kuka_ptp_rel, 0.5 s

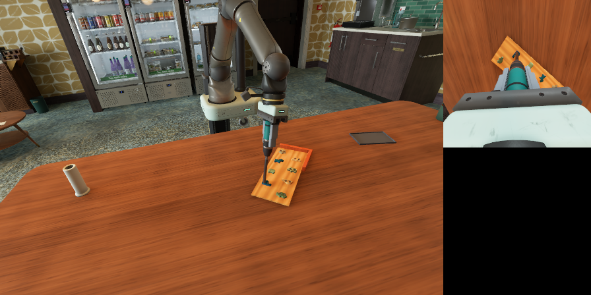R joints -2 37 4 88 -15 47 -79, 653 17 158, 18 -13 -98, -98 -6 -17, 33. Torso joints 472. Base. Camera 1218 -242 522, -84 15 -53, 22 97 -8

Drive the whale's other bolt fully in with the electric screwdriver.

PTP_REL {A1 -13.23, A2 -5.43, A3 -9.78, A4 12.76, A5 -13.02, A6 -12.14, A7 17.62}
GRIP(22.8)
